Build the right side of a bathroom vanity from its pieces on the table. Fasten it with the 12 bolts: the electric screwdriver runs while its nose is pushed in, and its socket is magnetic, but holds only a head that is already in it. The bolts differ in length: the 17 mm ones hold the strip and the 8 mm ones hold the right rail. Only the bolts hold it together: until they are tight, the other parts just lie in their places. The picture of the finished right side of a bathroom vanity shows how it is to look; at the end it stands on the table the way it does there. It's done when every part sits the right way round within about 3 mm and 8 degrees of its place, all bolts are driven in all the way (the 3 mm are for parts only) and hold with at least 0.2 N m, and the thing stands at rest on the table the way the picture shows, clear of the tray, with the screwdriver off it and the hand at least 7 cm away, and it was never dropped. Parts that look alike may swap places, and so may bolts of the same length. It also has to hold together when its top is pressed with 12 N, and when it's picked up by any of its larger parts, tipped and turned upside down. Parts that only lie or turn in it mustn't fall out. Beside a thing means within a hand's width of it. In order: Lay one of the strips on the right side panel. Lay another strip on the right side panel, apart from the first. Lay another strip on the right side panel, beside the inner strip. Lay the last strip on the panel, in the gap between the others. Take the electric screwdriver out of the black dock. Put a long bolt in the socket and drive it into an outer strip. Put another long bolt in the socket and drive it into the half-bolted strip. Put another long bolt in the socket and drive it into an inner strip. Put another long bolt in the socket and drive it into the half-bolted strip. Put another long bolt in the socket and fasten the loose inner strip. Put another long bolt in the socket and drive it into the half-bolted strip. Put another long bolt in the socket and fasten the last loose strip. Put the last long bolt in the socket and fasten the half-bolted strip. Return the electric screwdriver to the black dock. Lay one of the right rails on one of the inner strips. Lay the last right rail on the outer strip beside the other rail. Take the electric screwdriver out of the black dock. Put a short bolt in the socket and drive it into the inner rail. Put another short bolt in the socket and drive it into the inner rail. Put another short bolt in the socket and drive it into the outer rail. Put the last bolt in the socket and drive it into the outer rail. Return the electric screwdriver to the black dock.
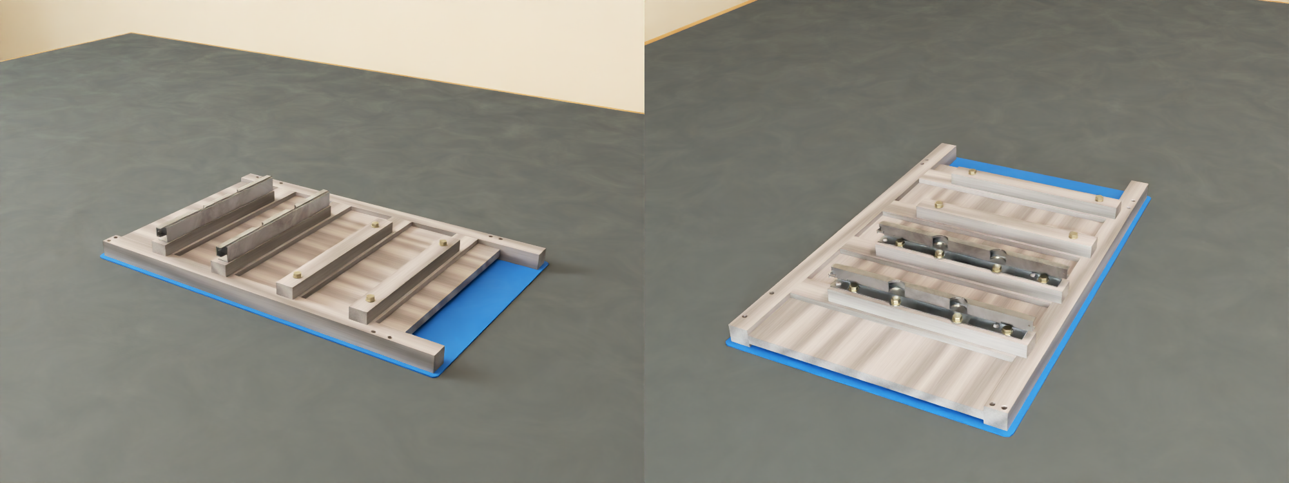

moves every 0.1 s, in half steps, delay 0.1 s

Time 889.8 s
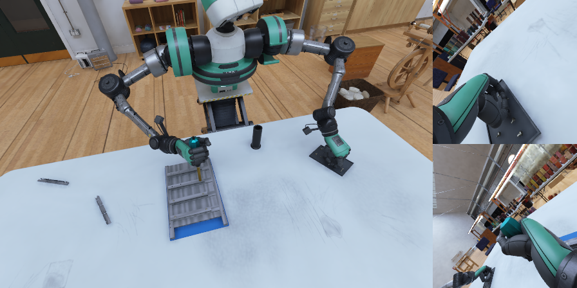C543 R489616376598495517516483403000t536565602i520536571m505534570r491529567l480528566e384600449 L610668393506600495453507588000t518461606i520448608m507455564r490458557l479459552e628589489

hold
hold
Rr499511485
Rl498510481
Rt497506496
hold
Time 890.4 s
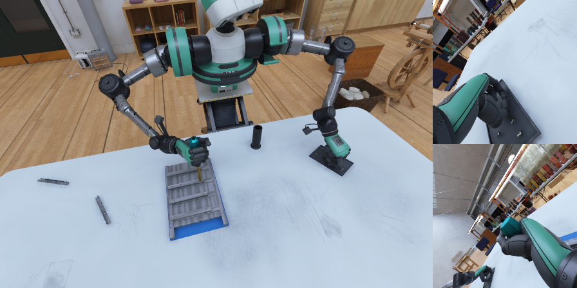C543 R489616376598495517516483403000t536565602i520536571m506534570r491529567l480528566e384600449 L610668393506600495453507588000t518461606i520448608m507455564r490458557l479459552e628589489

hold
hold
Rt498506497
hold
Rl499511481
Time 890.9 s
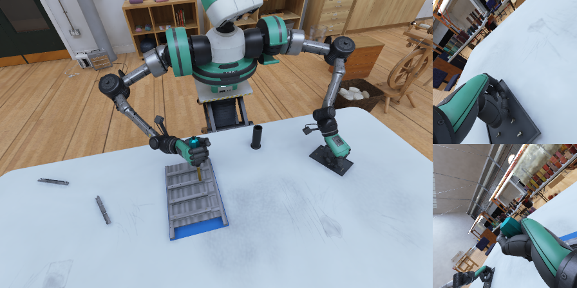C543 R489616376598495517516483403000t536566601i520536571m506534570r491529567l480528566e384601449 L610668393506600495453507588000t518461606i520448608m507455564r490458557l479459552e628589489

hold
hold
Rr498511485
hold
hold
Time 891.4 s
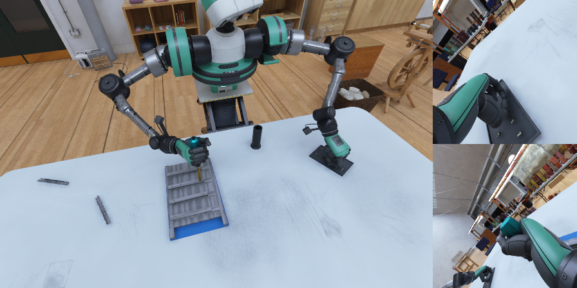C543 R489616376598495517516482403000t536565602i520536571m506534570r491529567l480528566e384601449 L610668393506600495453507588000t518461606i520448608m507455564r490458557l479459552e628589489

hold
hold
hold
hold
hold
hold
Ri501509484
hold
hold
hold
Rl498510481
hold
hold
Rr499511485
hold
hold
hold
Rl499511481
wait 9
Rr498511485 Li500504498
hold
Ri502509484
hold
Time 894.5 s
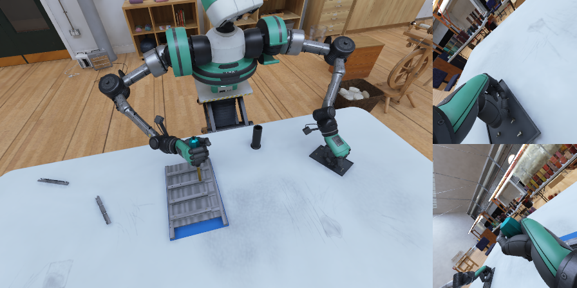C543 R489616376598495517516483403000t536565602i520536571m506534570r491529567l480528566e384601449 L610668393506600495453507588000t518461606i519448608m507455564r490458557l479459552e628589489

hold
hold
hold
Rm499511487
hold
hold
hold
hold
Rl498510481
hold
Rm500511486r499511485
hold
hold
hold
hold
Rl499511481
hold
hold
hold
hold
hold
hold
hold
Rr498511485
hold
Ri501509484
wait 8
Rl498510481
hold
hold
Rr499511485
hold
hold
hold
R497510497l499511481 L501500501t500498500
R497506497 L501488501i501503498
R497500497 L500472500m500501501r500500501
R496494499i502509484 L499458499501500501500l500500501
R496490499 L494452497502498504500
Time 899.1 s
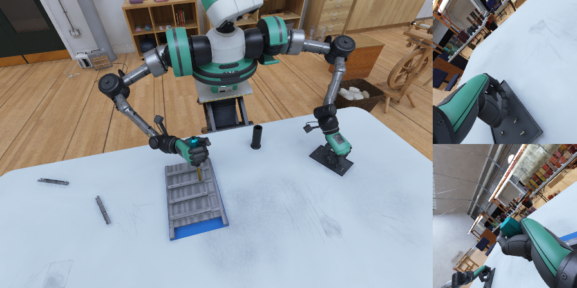C543 R489615376599495517515483403000t536565602i520536571m505534571r491529567l480528566e384600449 L610665394506600495453507588000t518461606i520448608m507456565r490458558l479459552e629588490

R497484497 L487454496506492511500m500500501r500500501
R499476499 L480464495509488517500
R499472501 L474478492512484525500m500500501
R500476503m500511485 L471490493514482529500
R500474503 L468492490515480531500
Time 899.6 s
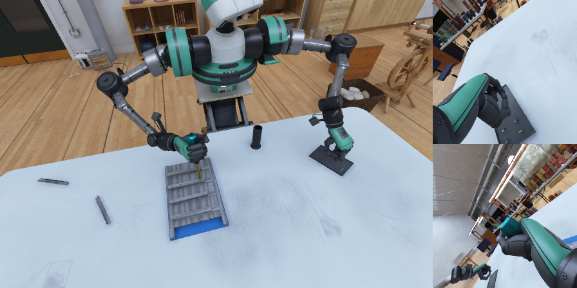C543 R489610375598493516515483403000t536565602i520536571m505534571r491529567l480528566e383598450 L604656392492600502445493583000t518461606i520448608m507456566r490458559l478459553e629586489

R503474506497500500500 L467492491514480529500m500500501l500500501
R509476514493498499500 L466492493514480529500
R514484524489494498500 L464494494514480529500
R517494532486494495500 L466494493515480531500
R517500535484494494500 L469494493515480531500
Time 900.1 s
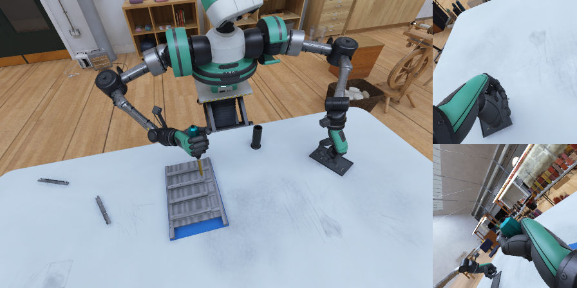C543 R491605379598493519517478404000t536565602i520536571m506534570r491529567l480528566e383596450 L594654391464593511436467570000t518461606i520448608m507456567r490458559l478459554e627587483

R515502536483492495500r498511485 L470494494514480529500
R517500535483492495500 L467492494514480529500
R518504536483492495500 L467494497514482529500
R518504539483492495500m500511486l498510482 L467494497512482531500
R518502539483492495500 L467494497514480529500
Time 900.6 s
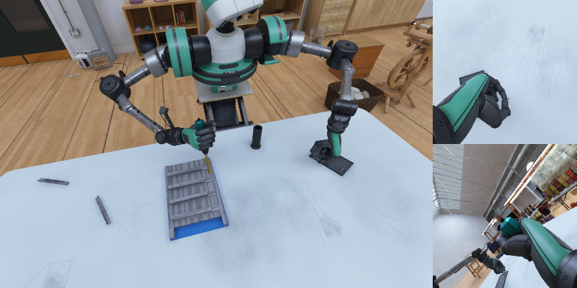C543 R495606388596490526521462410000t536565602i520536571m506534570r491529567l480528566e384602450 L585652389439578514438442553000t517461606i520448608m507456567r490458559l478459554e626588477

R518500539483492495500 L467494497515480531500
R518500536483492495500 L467496494515480531500
R518500536483492495500r499511485 L469498493514480529500
R520500535484492496500 L466498493514480529500
R517500535481492496500 L466496496512480531500
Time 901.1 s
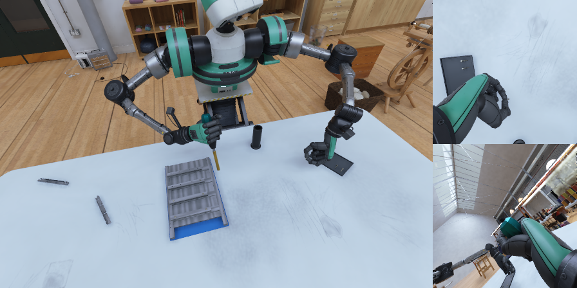C543 R500607398593489534524448418000t536565602i520536571m506534570r491529567l479528566e386607451 L575650387418557509448421533000t517461606i520448608m507456567r490458559l478459554e624591474

R517500535481492496500l499511481 L466496496512480531500
R517500538483494495500 L465496497514480529500
R518500539483494495500 L465496497515480531500
R518500539483492495500m499511486 L465496497515480531500e497508497
R518502536483492495500 L465496497512480531500
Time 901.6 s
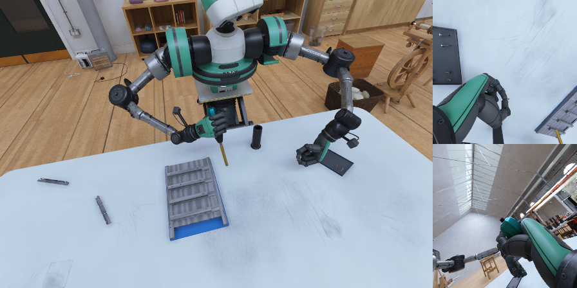C543 R504607407591490541526437427000t536565602i520536570m506534570r491529567l480528566e389612451 L566648386406535500465407516000t517461606i520448608m507456567r490458559l478459554e623594473

R517502535483492495500 L465496497512482531500
R518502536483492495500 L466498498514482529500
R520500537483492495500m500511486 L465496497514480529500
R518502536483492495500 L463496499514480529500
R518502536483492495500 L462496500515480531500
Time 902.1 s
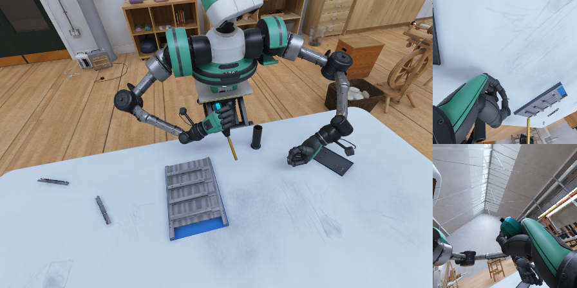C543 R509608417587491549526425440000t536565602i520536571m505534570r491529567l480528566e393618450 L556646384402507484493400498000t517461606i520448608m507456567r490458559l478459554e622598473

R517500535481492496500 L463494499514480532500
R517498538481492496500 L462494497512480531500
R517498538481494494500 L462496497514480529500
R518498536483494495500 L460496499514480529500
R518500536483492495500 L460496499514480529500
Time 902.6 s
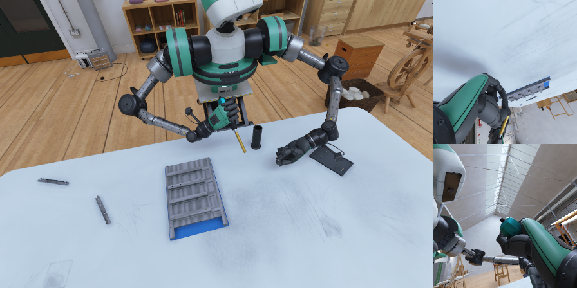C543 R514609426583494555525416452000t536565602i520536570m505534570r491529567l480528566e397622448 L547644383406486468518403487000t517461606i520448608m507456567r490458559l478459554e621603475

R517500535483492495500 L459494497514480529500
R518502530483494495500 L459494497512480531500
R519506521484494496500 L460496499512480531500
R519512506489496498500 L462496500514482529500
R517514491 L466492504511484524500t501498499
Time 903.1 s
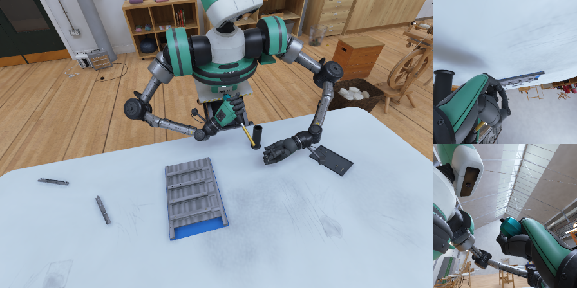C543 R519610435579498561523409467000t536565602i520536570m505534570r491529567l480528566e402626446 L536642381422467448549415481000t517461606i520448608m507456567r490458559l478459554e619610477

R516512482 L472486512506490514500
R514510483 L482486516503496506500
R511508485 L490492510
R507506490
R503504494496500502500
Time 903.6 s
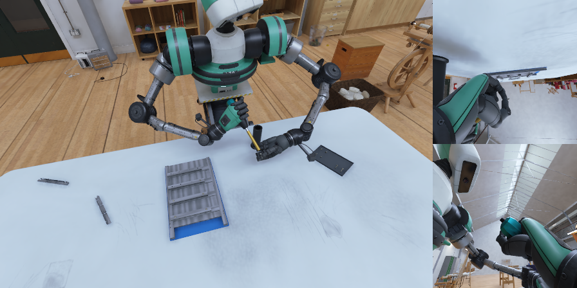C543 R522613431579498561523408468000t536565602i520536570m505534570r491529567l480528566e407629444 L531640383428462441558421481000t518461606i520448608m507456567r490458559l478459554e618612479

hold
hold
L501498501
Rm500511487
L500498500
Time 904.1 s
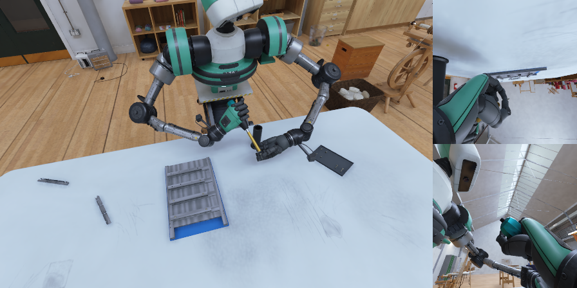C543 R523614430579499561523408469000t536565602i520536570m505534570r491529567l480528566e408629443 L531640383428462441557420481000t518461606i520448608m507456567r490458559l478459554e618613479

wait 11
Ri501509484
hold
Li500502499
Rr499511486
hold
Rm500511486 Lt500498499
hold
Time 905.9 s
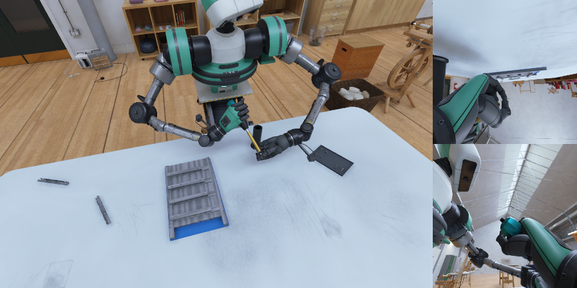C543 R523614430579499561523408469000t536565602i519536571m505534570r491530567l480528566e408629443 L531639383428462441557420481000t518461606i519448608m507456567r490458559l478459554e618612479

hold
hold
hold
hold
hold
Rt497506497
hold
Rr498511485
Ri502509484
Rt498506496
hold
hold
Rr499511485
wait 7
Rl499511482
hold
Li501503498
Rt498506496 Lt500495497i501505496m500500499l501500499
Li501506496m500499498r500499498l501500498
